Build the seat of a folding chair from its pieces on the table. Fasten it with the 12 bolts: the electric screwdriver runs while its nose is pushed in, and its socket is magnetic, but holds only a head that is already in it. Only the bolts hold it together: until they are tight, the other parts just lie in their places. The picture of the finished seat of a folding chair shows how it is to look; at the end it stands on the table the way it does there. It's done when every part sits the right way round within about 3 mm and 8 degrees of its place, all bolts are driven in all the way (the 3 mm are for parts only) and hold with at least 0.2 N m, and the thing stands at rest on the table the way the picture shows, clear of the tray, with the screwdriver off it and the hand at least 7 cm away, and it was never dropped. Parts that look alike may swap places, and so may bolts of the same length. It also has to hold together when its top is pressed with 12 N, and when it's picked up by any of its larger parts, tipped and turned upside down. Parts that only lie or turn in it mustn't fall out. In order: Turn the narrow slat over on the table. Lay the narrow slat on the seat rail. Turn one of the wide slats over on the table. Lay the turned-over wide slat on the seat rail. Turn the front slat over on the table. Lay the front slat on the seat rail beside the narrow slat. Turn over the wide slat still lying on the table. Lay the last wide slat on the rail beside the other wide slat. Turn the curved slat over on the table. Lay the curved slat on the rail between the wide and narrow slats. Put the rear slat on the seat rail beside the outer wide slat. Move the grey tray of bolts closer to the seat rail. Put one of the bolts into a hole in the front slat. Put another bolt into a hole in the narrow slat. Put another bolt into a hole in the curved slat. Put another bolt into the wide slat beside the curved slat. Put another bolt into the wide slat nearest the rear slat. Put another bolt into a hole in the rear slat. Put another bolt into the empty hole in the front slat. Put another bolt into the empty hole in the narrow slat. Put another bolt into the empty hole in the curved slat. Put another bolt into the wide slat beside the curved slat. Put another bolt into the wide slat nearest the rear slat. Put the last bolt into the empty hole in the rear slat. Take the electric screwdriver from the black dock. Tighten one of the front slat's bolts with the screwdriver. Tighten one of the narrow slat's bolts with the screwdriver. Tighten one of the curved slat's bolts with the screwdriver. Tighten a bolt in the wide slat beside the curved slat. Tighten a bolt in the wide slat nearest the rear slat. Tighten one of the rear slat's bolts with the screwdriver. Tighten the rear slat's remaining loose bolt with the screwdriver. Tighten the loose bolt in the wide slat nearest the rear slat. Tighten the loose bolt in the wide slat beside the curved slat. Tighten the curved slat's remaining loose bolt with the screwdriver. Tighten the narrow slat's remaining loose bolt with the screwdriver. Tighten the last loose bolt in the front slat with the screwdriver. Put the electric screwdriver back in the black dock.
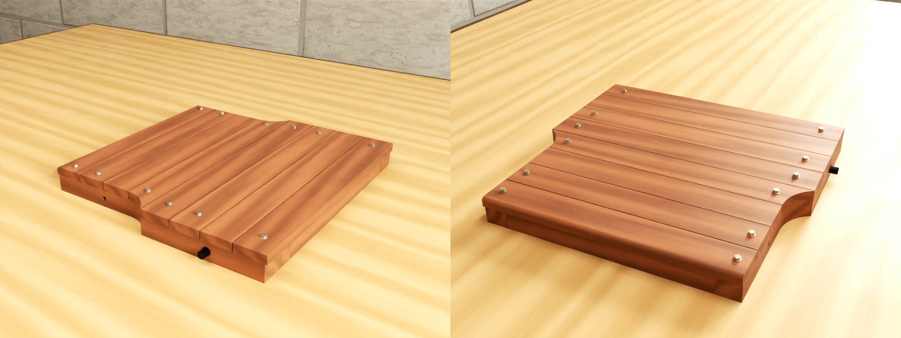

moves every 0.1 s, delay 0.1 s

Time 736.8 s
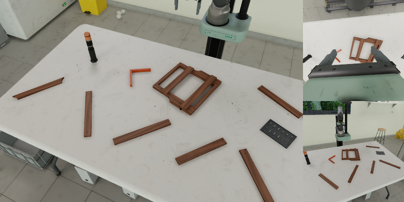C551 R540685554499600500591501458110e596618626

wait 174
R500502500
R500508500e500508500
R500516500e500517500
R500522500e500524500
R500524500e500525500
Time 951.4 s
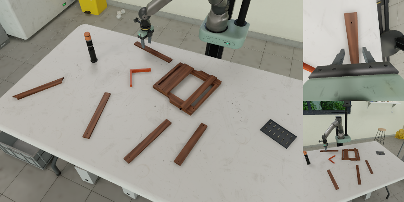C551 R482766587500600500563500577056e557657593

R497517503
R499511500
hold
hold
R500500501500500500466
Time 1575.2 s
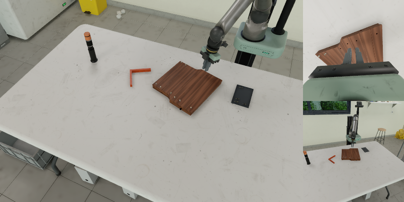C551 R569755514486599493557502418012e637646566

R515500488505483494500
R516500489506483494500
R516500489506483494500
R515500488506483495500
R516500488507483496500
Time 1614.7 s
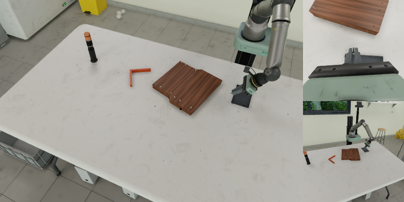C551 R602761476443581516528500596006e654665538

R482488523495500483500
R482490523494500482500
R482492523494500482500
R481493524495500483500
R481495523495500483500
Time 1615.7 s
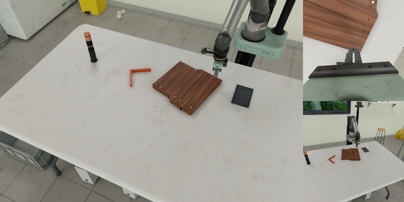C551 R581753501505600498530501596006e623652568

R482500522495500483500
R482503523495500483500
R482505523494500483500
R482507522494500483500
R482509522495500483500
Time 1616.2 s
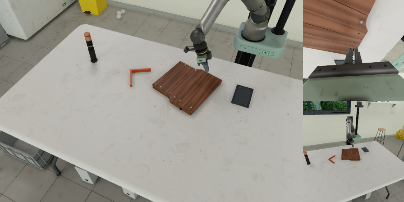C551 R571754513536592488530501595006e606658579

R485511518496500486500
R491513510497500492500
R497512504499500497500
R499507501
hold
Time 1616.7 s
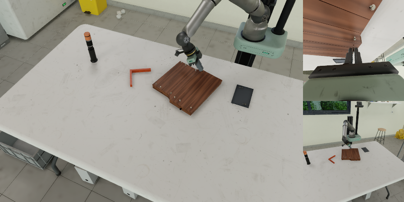C551 R566760520552584483530500595006e594669584

hold
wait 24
R500502500
R500505501
R500505501
R500503500
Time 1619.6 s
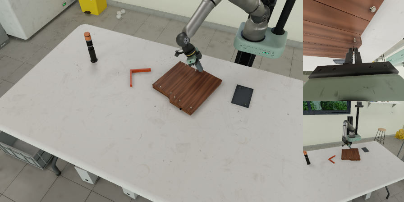C551 R566761520552584484530500595006e594669583

R500502500
hold
R501501500
R501501499
R501502499
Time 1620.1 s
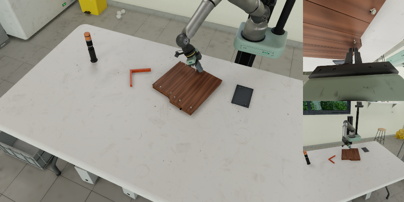C551 R566762520552584484530500595006e594670583

R500503499
R500503500
R500503500
R500503500
hold
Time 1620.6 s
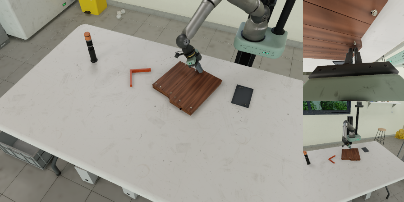C551 R566763520552584484530500595006e593670583

hold
hold
hold
hold
hold
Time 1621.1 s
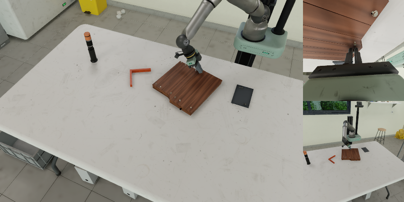C551 R566764520552584484530500595006e593670583

hold
hold
hold
hold
hold
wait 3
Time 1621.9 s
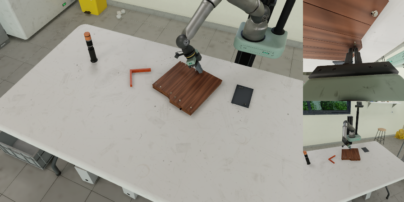C551 R566764520552584484530500595006e593670583

hold
hold
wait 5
R500500500500500500515
R500500500500500500506
hold
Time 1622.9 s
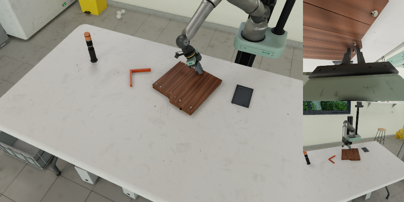C551 R566764520552584484530500595018e593670583

hold
hold
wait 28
R500499500
R500495500
R502491499
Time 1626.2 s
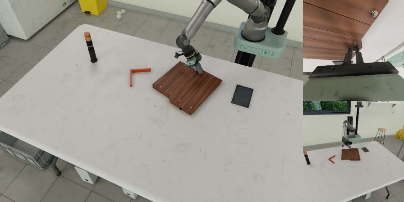C551 R566764520552584484530500595012e593670583

R507489494501500503500
R512489488503499508500
R519489482504499512500
R523490478505499515500
R526491475505499517500
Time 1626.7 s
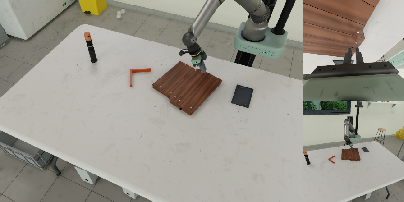C551 R571758515543590487529500596012e601663580

R526492474505500517500
R526493475505500517500
R526495475505499517500
R526497476505499517500
R525499476505499517500
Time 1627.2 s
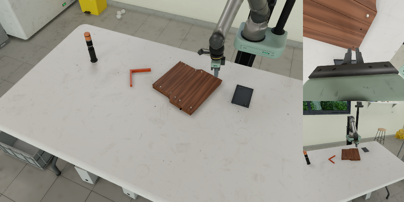C551 R586755501512599496528501596012e620652571

R524500475505499517500
R523502475505499517500
R524503475505499518500
R524503474505499518500
R525503473505499517500
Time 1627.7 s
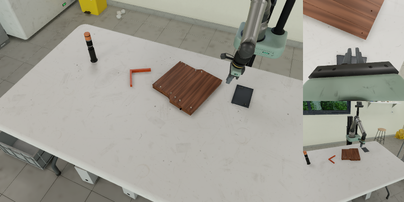C551 R599755488479598505526501597012e637651558

R525504473505500517500
R525506473504500517500
R525508473504499517500
R526510474505499517500
R526511475505499517500
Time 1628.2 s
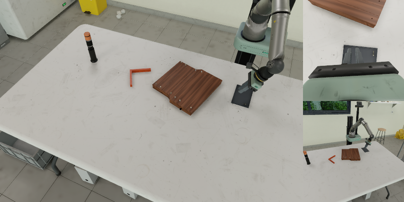C551 R611758475452587512525501597012e654660542

R525512476504499517500
R522512478503499515500
R516510484503499511500
R510506491502499507500
R505503496
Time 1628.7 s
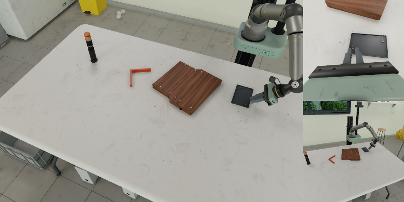C551 R625764461428567517523500597012e669677528

R502501499500500501500
R500500500
hold
hold
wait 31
R498501500
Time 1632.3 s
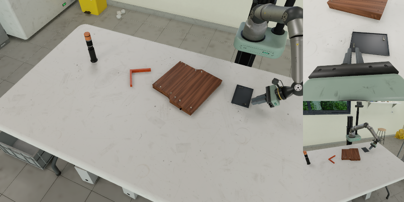C551 R626765460425564517522500597012e671679527

R494505502
R489509503
R487510503500499500500
R487508503
R489505503
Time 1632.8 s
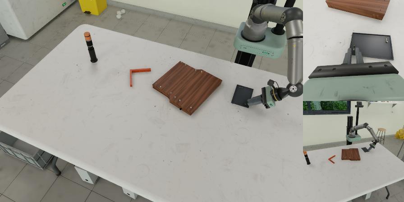C551 R622769462425564516522500598012e669680527

R492503502
R496501502
R499500502
R500499502
R501500502
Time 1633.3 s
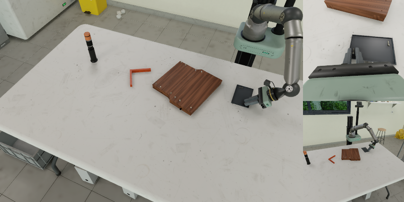C551 R619770463425565516522500598012e668680527

hold
hold
R500502500
R500503500
R500503500
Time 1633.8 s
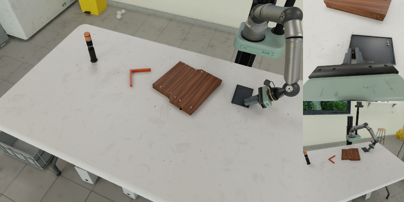C551 R619770463425565516522500598012e668679527

R500503500
hold
hold
R500501501500500500488
hold
R500501500
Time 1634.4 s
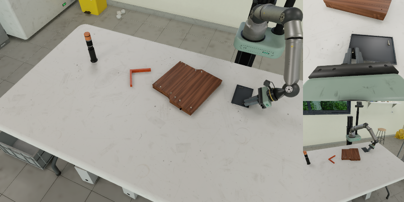C551 R619771463425564516522501598010e668680527

hold
hold
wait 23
R500497500
R500493500500500499500
R496488504499500497500
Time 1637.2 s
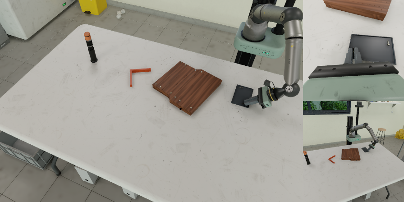C551 R619771463425564516522500598006e668680527

R492486509498500493500
R487484515497500488500
R482484519497500484500
R480485522496500483500
R480487522496500483500
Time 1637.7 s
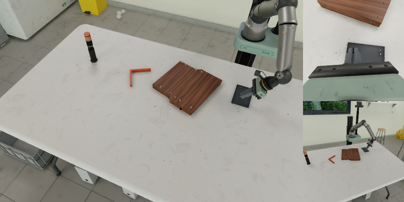C551 R613763469437577513521500598006e659667535

R480489522496500482500
R479491522496500482500
R479492523496500482500
R481493522496500482500
R480494521496501482500
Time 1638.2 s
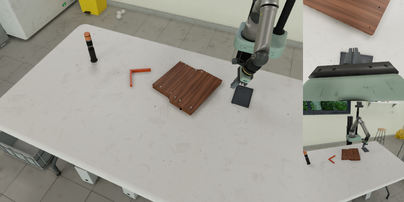C551 R601756483469595506522501598006e643654551

R481495522496500483500
R481496522496500483500
R481496521496500482500
R480498521496500482500
R479500522496500482500
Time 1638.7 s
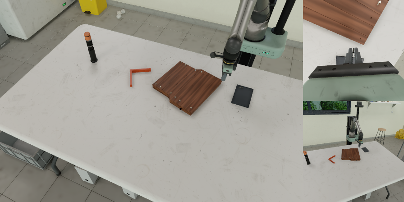C551 R592754493498600500522501598006e626652565

R480501522496500482500
R480503522496500482500
R480504522496500483500
R480506522496500483500
R481508521496500483500
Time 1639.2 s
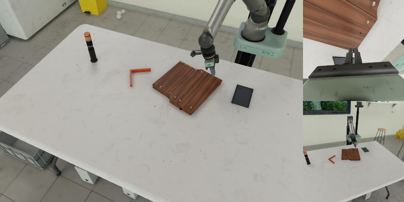C551 R579755506534594492522500598006e609658575

R482510520496501484500
R488513514497500488500
R495514507499500494500
R499509502
hold
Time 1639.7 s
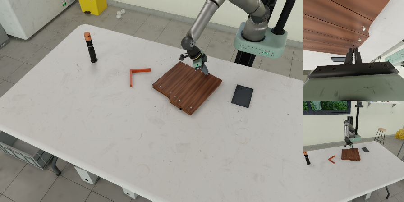C551 R573760513553584488523500597006e596669580

hold
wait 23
R500501500
R499502500
R499502500
R499502500
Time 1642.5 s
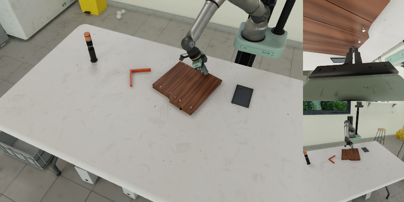C551 R573761514553584488523500597006e595669580

R499502500
R500502500
R501502500
hold
hold
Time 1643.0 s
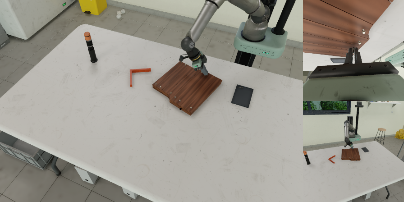C551 R573762514553584488523500597006e595670580

R500501501
R500502501
R500503500
R499504500
hold
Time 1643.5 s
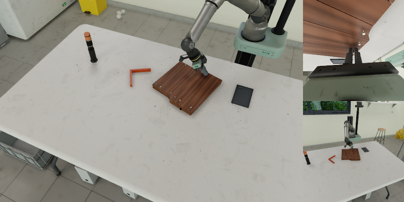C551 R573763514553584488523500597006e595670580

R500501500
hold
hold
hold
hold
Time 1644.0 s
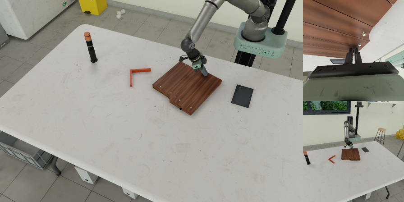C551 R572764514553584488523500597006e594671579

hold
hold
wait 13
R500500500500500500514
R500500500500500500506
hold
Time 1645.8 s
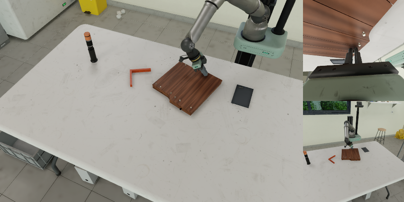C551 R572764514553584488523500597015e594671579

hold
hold
hold
hold
hold
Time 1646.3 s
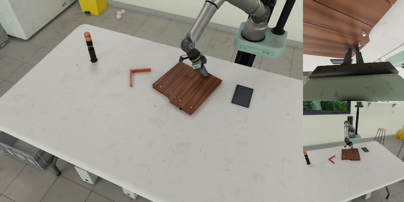C551 R572764514553584488523500597012e594671579

hold
hold
hold
hold
hold
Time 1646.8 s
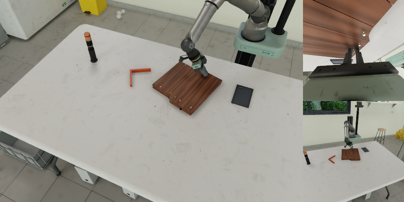C551 R572764514553584488523500597012e594671579

hold
hold
hold
hold
hold
